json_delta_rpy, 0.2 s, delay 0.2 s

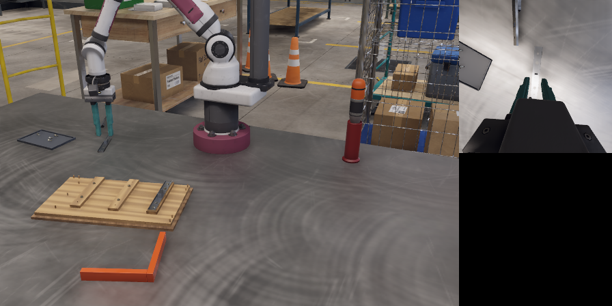R 146 -317 798, 0 0 -100, -41 91 0, 24. Camera 1176 582 1318, -82 -39 -41, -42 91 -1

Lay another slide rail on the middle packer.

{"arm": {"position": {"x": 0.0, "y": 0.0, "z": -9.0}}}
